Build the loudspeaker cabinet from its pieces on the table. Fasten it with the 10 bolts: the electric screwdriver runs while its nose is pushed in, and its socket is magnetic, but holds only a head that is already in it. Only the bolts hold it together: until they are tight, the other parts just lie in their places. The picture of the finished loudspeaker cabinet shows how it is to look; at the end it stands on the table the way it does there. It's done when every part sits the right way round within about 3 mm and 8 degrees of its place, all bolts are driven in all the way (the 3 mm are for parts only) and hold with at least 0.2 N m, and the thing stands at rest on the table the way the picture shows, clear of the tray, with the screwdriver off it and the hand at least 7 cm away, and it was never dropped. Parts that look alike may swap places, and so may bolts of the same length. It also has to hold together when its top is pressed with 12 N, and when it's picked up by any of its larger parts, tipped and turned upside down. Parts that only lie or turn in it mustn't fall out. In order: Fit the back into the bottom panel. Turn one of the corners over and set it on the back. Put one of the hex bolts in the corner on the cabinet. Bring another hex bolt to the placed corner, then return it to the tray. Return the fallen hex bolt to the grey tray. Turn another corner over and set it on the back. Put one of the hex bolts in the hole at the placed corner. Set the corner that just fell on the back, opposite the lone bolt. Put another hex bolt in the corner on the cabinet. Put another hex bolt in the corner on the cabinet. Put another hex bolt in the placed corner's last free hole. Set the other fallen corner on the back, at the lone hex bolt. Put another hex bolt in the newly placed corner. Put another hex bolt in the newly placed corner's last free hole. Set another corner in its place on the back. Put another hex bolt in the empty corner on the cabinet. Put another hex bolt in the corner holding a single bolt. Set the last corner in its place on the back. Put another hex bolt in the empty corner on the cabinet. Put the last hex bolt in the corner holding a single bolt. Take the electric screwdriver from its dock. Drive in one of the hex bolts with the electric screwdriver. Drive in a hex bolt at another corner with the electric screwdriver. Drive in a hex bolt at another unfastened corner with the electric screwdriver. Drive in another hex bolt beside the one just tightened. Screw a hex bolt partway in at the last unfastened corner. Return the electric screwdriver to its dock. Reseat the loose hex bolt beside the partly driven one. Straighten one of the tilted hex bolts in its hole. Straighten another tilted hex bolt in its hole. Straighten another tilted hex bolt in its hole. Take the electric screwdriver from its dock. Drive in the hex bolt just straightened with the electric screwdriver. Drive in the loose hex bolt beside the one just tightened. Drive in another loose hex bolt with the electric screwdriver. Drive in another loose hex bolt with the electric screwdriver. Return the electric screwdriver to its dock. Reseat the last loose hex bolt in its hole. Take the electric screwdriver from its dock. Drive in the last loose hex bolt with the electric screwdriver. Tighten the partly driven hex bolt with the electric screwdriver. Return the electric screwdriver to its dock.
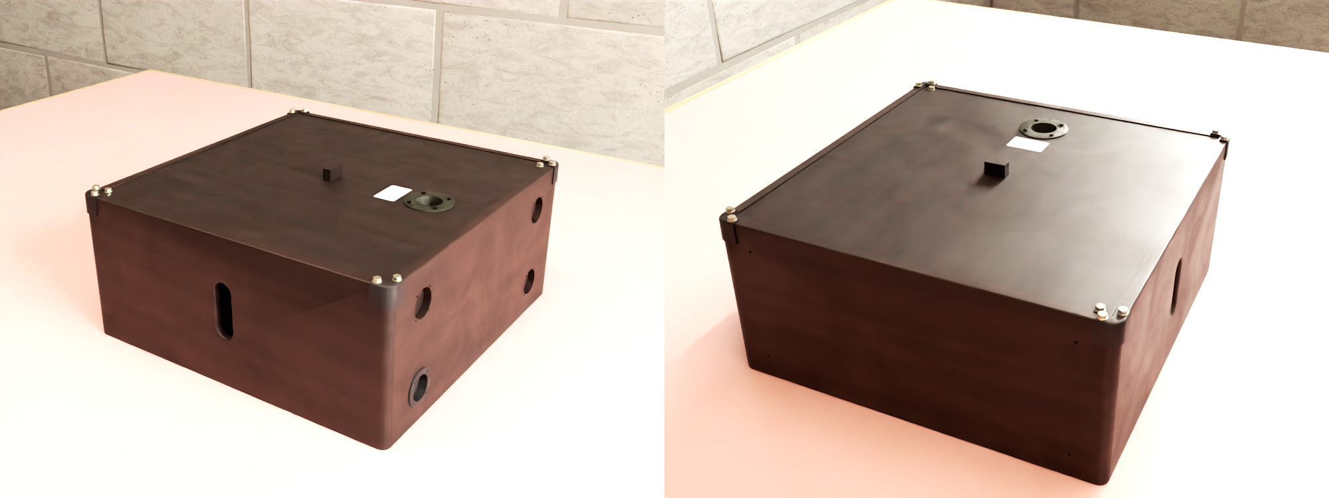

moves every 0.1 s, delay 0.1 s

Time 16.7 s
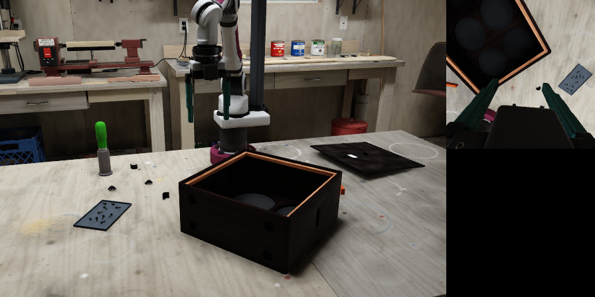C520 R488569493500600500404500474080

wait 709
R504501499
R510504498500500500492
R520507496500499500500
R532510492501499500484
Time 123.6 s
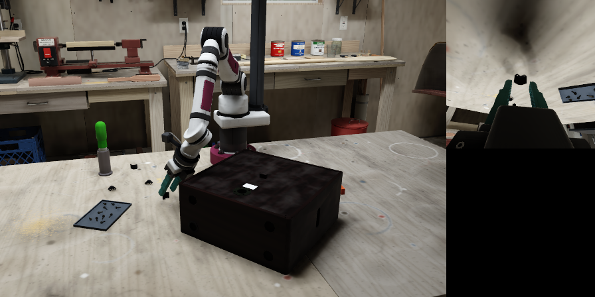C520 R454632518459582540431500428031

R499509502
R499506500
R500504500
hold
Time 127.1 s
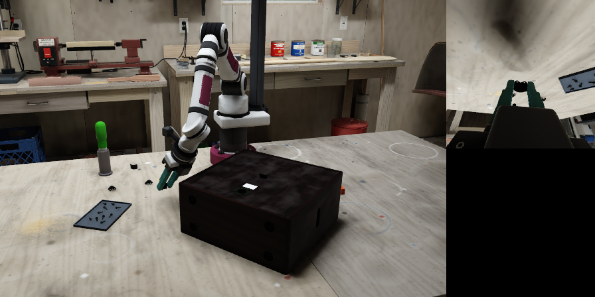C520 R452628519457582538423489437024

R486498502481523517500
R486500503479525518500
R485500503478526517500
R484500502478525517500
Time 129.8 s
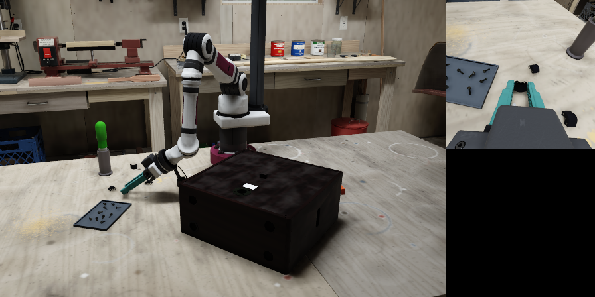C520 R420633525421560510512499599024

R500504501
R500503501
hold
R500501500
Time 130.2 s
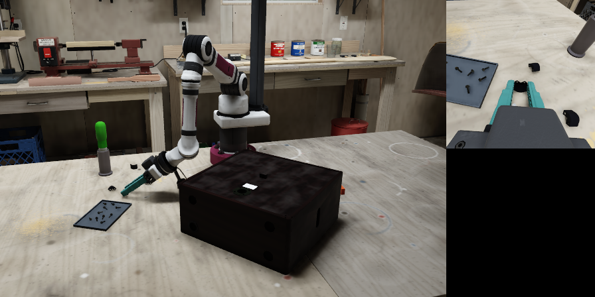C520 R420635526421560510512499599024

R500500500500500500514
R500500500500500500508
hold
hold
hold
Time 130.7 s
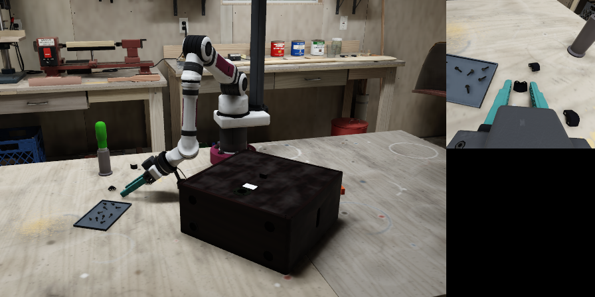C520 R420635526421560510512499599032

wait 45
R501498500
R502494499
R504488499
R507483499500500499500
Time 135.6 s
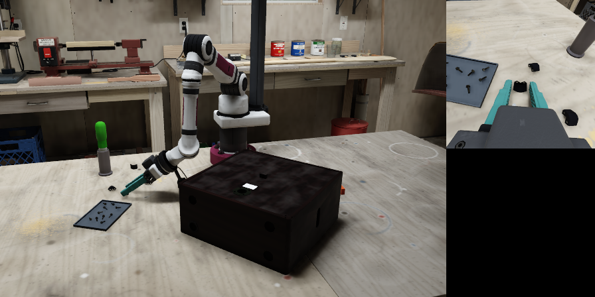C520 R421634526421560510512499599032

R508482498503498498500
R507483498507494496500
R504488499513489491500
R501494500519484487500
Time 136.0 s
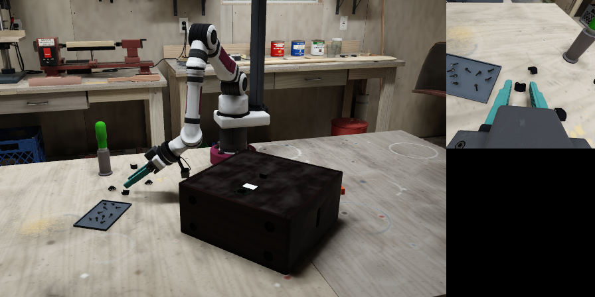C520 R424626525422562509507494600032

R498497500522479485500
R497499501523476483500
R497501501522473482500
R497501500521472482500
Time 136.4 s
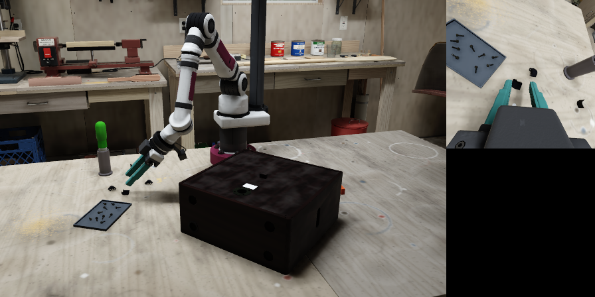C520 R424625525435575509474466590032

R497502501520470482500
R497502501518469483500
R497502500515468483500
R498502501514467482500
